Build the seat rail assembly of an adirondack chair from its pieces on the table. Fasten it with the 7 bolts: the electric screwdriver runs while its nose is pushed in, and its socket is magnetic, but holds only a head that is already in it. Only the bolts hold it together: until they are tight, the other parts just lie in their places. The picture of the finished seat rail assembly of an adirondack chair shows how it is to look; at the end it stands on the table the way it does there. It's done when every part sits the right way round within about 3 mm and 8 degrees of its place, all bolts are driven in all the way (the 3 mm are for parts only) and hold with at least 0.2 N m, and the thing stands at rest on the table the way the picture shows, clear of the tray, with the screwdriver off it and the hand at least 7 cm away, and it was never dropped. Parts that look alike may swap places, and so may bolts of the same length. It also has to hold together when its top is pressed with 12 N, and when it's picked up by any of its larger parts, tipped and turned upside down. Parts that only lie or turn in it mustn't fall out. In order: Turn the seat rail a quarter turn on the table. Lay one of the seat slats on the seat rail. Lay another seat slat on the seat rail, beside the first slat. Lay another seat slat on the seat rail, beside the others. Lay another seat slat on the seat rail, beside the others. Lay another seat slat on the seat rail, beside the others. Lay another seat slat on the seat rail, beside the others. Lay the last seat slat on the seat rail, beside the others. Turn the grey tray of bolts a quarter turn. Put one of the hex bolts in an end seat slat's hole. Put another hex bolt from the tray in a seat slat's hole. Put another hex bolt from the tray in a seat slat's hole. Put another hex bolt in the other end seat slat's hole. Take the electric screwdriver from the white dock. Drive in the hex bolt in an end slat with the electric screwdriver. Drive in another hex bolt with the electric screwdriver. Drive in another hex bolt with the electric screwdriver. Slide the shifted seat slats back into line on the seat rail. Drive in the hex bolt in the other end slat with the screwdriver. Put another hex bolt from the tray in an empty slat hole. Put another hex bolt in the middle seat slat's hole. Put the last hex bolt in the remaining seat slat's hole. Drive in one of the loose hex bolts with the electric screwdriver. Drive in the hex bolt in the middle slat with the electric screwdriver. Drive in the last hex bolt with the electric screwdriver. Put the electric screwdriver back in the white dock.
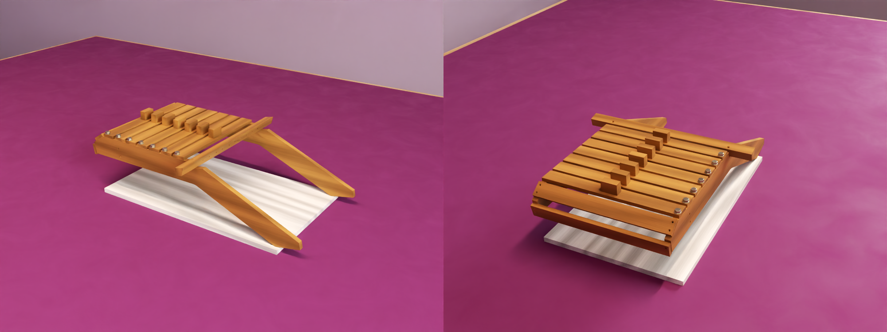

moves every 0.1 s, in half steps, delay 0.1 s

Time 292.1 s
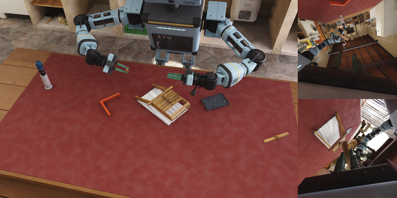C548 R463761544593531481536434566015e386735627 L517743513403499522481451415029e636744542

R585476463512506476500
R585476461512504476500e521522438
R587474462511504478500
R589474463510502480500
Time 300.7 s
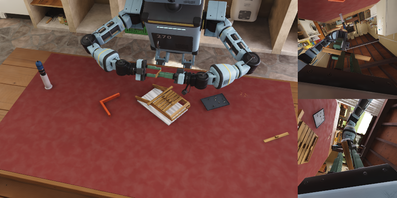C548 R507748524598500479511414549030e401748593 L506744517403497523481450416016e629746538

R439504515e472492542
R425506521
R415506524 L503500499
R410506529 L514500496
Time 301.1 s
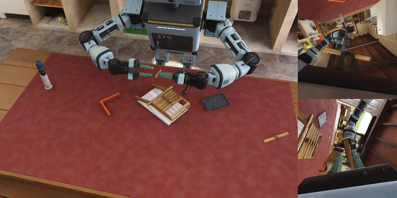C548 R495749527598500478511414549030e396747602 L506744517403497523481450416016e629746538

R407506530 L526506491499500496500
R407506530 L531520489495500484500
R407506530 L528532484491500468500
R406504532e481474555 L524542482487500454500
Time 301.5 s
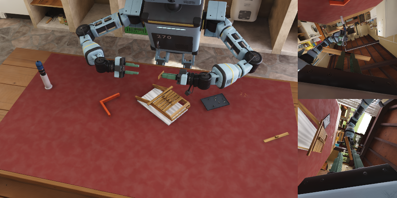C548 R475750534598500478511414549030e390744616 L510746515403503523479449416016e632744539

R406504532 L521548479486500445500e497402484
R411502531 L520548481485500441500
R418500529 L520544481485500439500
R430500522 L519542481485500439500
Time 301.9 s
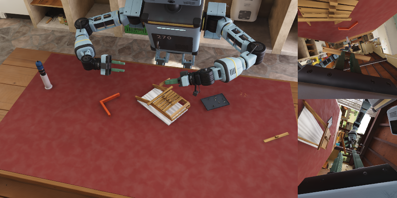C548 R455751541598500478511414549030e387740628 L515755511411540521460453422016e632725537

R445502516 L519542481483502440500
R459500512 L520540481483502440500e436412491
R470498508 L523538480485500439500
R484500503 L524536478485500439500
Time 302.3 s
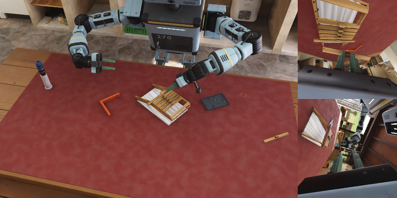C548 R442751545598500478511414549030e386737633 L520765507438577515441466427016e621707534

L523542480485500441500
L522540482486502443500
L522542484487502448500
L519542487490502459500e435502494
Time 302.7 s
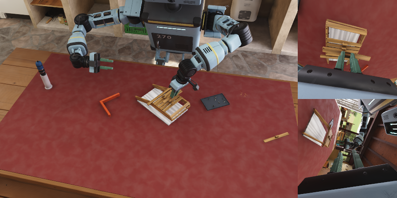C548 R440751545598500479511414549030e386736633 L525773503477597506430488430016e603695533

L511542491492502470500
L503540497
L498530499
L499520502500500500500
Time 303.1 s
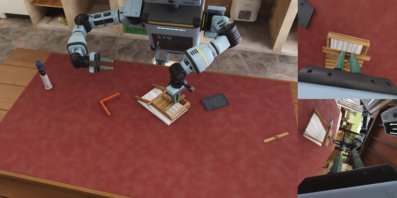C548 R440751545598500479511414549030e386737633 L528782500500600500427500431016e591697532

hold
hold
hold
hold
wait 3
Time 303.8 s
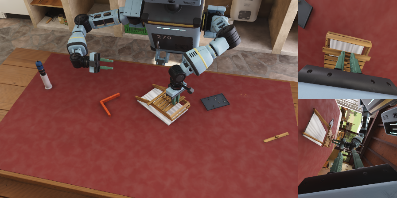C548 R440751545598500479511414549030e386737633 L527784501500600500427500431016e591698531

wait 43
L500502500
L501508498502498501500
L503516499
L503516499
L501514498
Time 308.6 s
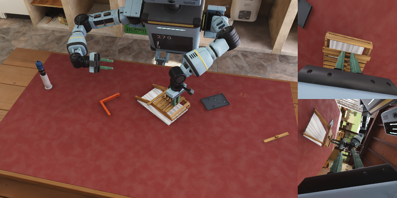C548 R440751545598500479511414549030e386737633 L528787500500600501428501431016e591699531

L500510500
L500508500
hold
L500502500
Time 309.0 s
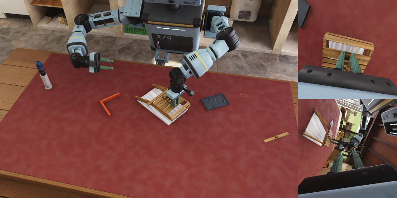C548 R440751545598500479511414549030e386737633 L528789500500600501428500431016e591701530

hold
L500500500499500502514
L500500500499500502508
L502500501500500500500
hold
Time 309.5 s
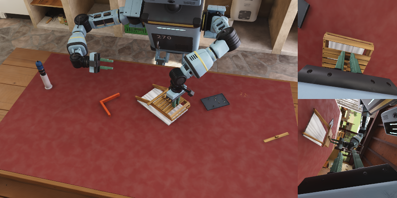C548 R440751545598500479511414549030e386737633 L528789500499600501428500431016e591701530

L500500500
hold
hold
hold
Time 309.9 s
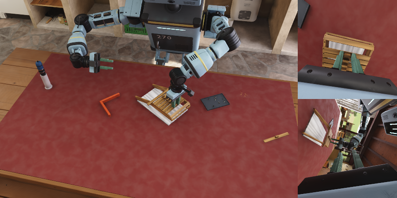C548 R440751545598500479511414549030e386737633 L528789500499600501428500431024e591701530

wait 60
L500492500
L498478499
L497460501
L499446502
L502440501
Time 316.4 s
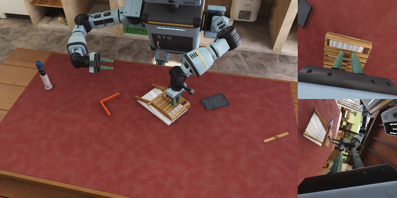C548 R440751545598500479511414549030e386737633 L528784500499600501428500431024e592699531

L502442501503500499500
L502452501
L502464501
L502478501e500484506
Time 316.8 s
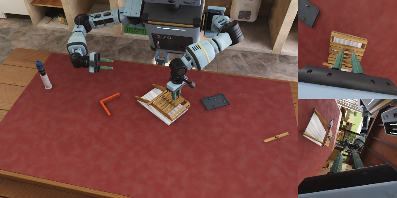C548 R440751545598500479511414549030e386737633 L528772501500600502428501431024e594693533

hold
L500498500
hold
hold
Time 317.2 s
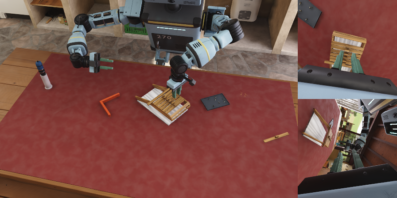C548 R440751545598500479511414549030e386737633 L528769501500600502428501431024e594691534

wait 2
B500504500
B499510500
B498517500
B498523501
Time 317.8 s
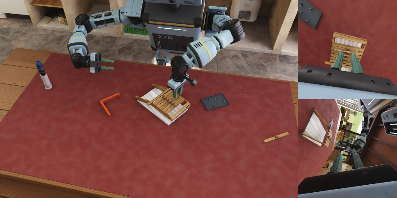C548 R442751545598500479511414549030e388737633 L530769500500600502428501431024e596691534

B498528501
B498532501
B498534501
B498534501
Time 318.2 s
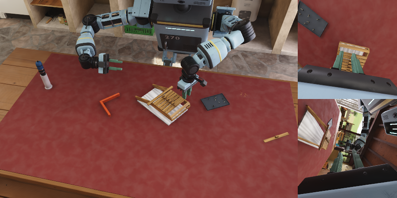C548 R455751543598500479511414549030e399737631 L544769499500600502428501430024e607691532

B497534500
B497532500
B498529501
B499524501
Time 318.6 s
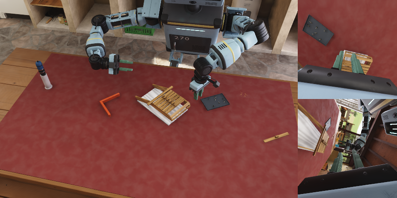C548 R470751541598500479511414549030e414737629 L558769497500600502428501430024e622691530

B499518500
B499512500
hold
hold
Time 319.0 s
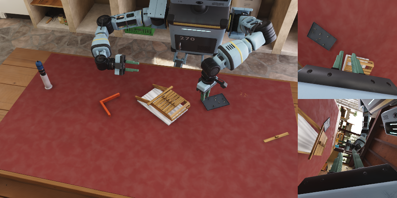C548 R477751540598500479511414549030e422737627 L566769496499600502428501430024e631691529

hold
hold
hold
hold
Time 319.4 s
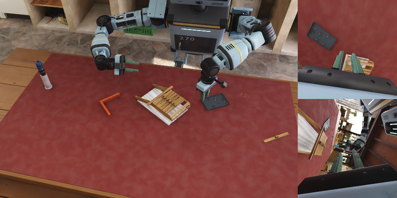C548 R477751540598500479510414549030e422737627 L565769496500600502428501430024e631691529

hold
hold
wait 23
L500500500500500500505
L509502497
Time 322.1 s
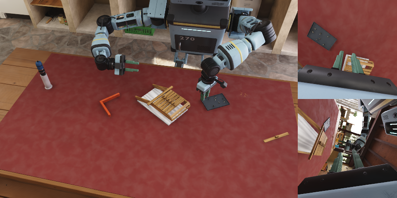C548 R477751540598500479511414549030e422737627 L565769496500600502428501430024e631691529

L526504491500502500500
L546510481500504500500
L565516472500506500500e552524495
L580518466500508500500
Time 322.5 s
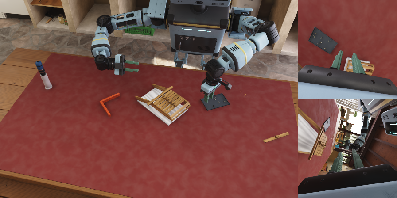C548 R477751540598500479510414549030e422737627 L572771493500600502427501432029e635692529

L588516466500510500500
L592516468500512500500
L595518469500512500500
L596520467500512500500
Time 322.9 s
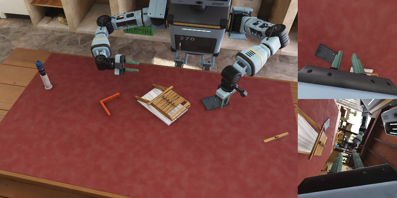C548 R477751540598500479511414549030e422737627 L591774485499600502422500438029e649698529

L593518464501514498500
L589516463501514498500
L587514462498514499500
L589516463498514499500e534516511
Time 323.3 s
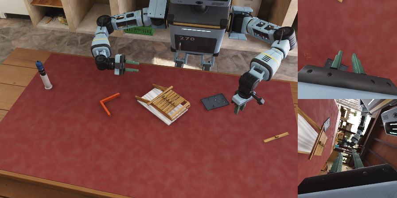C548 R477751540598500479511414549030e422737627 L611778478499600502416500446029e661703532

L591518463500514500500e532526510
L592518466500514500500
L593520470501514498500
L589510469498512499500
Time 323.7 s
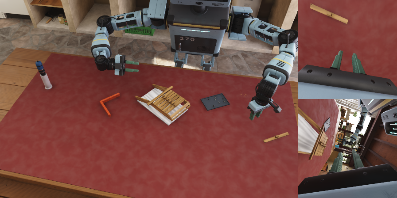C548 R477751540598500479511414549030e422737627 L631782470499600502410499456029e669709534

L587520470501512498500
L585522468500510500500
L585526468500508500500
L577528469498508499500
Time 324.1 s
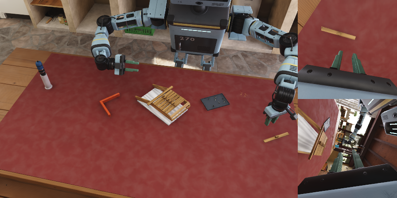C548 R477751540598500479511414549030e422737627 L649786463498600502407499463029e672714535

L560530475
L541532483499504497500
L519532493
L505524497500500500500
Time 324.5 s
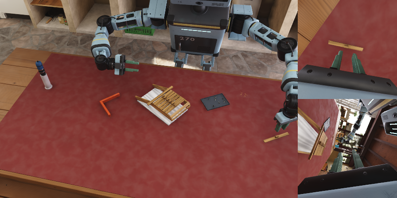C548 R477751540598500479511414549030e422737627 L661793458499600501406499467029e671721533

hold
hold
hold
hold
hold
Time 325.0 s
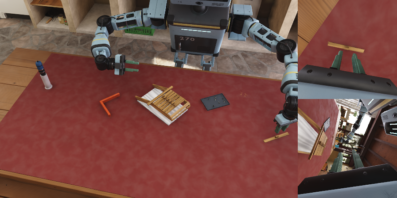C548 R477751540598500479511414549030e422737627 L661795458499600501406499467029e670722533

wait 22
L500508500
L500524500499500497500
L500538500
L500546500
L501544498
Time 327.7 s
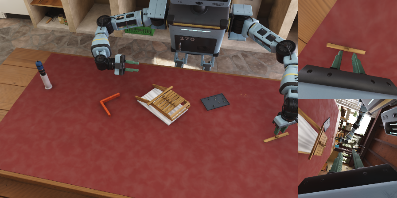C548 R477751540598500479511414549030e422737627 L661800458500600501406500467029e669724532

L502536501
L502526501
L502520501
L502514501
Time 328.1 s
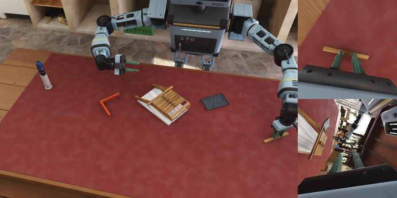C548 R477751540598500479511414549030e422737627 L662807458500600500406500467029e668729532

hold
hold
L500500500498500499480
hold
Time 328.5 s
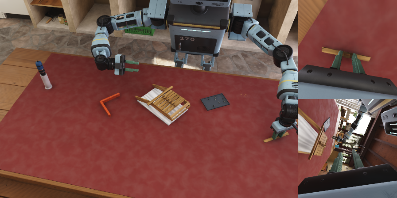C548 R477751540598500479511414549030e422737627 L662809458500600500406500467029e667730531

hold
hold
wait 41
L500498500
L500486500
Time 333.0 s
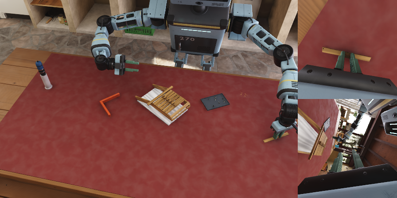C548 R477751540598500479511414549030e422737627 L662809458500600500406500467016e668730532

L497470501
L479454506e507464504
L457448512502498501500
L430452516502494501500
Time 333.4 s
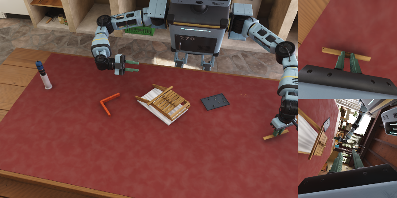C548 R477750540598500479511414549030e422737627 L659801459500600499406500467016e669726533

L413468525502494501500
L403472529500494500500
L400480532499492502500e489470496
L398482531499490502500
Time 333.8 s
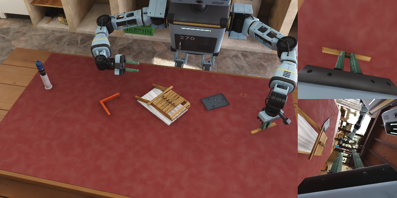C548 R477751540598500479510414549030e422736627 L640795464500600500407500462016e669718533

L399480527500490500500
L400480526500490500500
L400482526499490502500
L399484527499490502500e453480483
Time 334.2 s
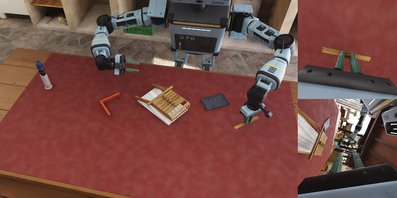C548 R477751540598500479510414549030e422736627 L619791471501600500411500455016e664713531

L397486529500488500500
L399484529500488500500
L400484532501490503500
L402484532501490503500
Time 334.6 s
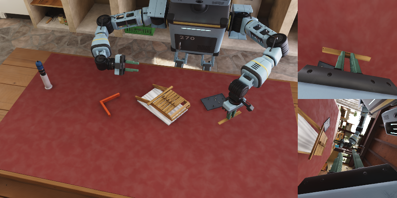C548 R477751540598500479510414549030e422736627 L597787477501600500415501447016e653709527

L400486534500490500500e434484490
L398484533500490500500
L398482533500490500500
L399478529499490502500
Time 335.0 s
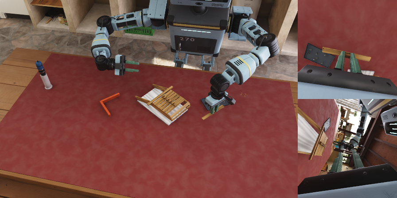C548 R477751540598500479510414549030e422738627 L575784485501600500419501441016e639707524

L403486531499490502500e423490499
L403486531499490502500
L403484529500492500500
L404492527500492500500
